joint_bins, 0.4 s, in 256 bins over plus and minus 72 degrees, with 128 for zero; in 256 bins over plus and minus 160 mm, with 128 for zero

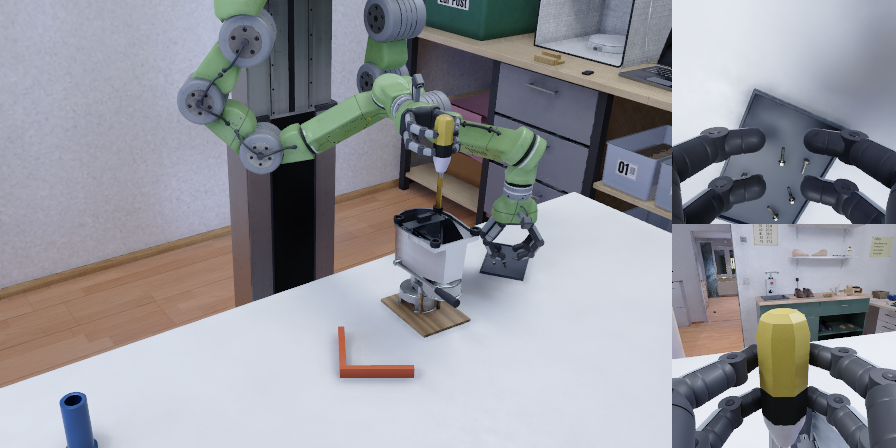R joints -55 -38 72 86 -50 -89 172, 499 -12 1102, 97 -25 -7, -25 -97 1, 26, tips 19 -21 146, 18 21 145, -18 21 146, -18 -21 146. L joints 0 -11 77 33 42 -122 100, 523 193 799, 0 0 -100, -53 -85 0, 24, tips 18 20 131, 18 -20 130, -18 -20 130, -18 20 130. Torso joints 657. Base. Camera 1478 -949 1597, -73 51 -45, 57 82 1

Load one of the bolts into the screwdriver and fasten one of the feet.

128 128 128 128 128 128 129 23 128 128 128 128 128 128 128 128 128 128 128 128 128 128 128 128 128 128 128 49 128 128 128 128 128 128 128 128 128 128 128 128 128 128 128 128
